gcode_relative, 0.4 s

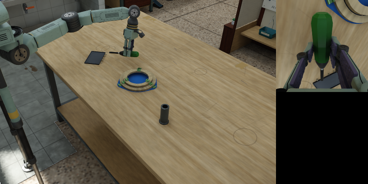R 834 -140 73, -25 -9 -96, -90 -34 26, 33. Base. Camera -43 -1311 927, 49 61 -62, 78 -63 0

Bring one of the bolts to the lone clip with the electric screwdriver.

G91 G1 X-28.9 Y-17.6 Z-4.4 A-10.2 B6.5 C8.7 S19.7
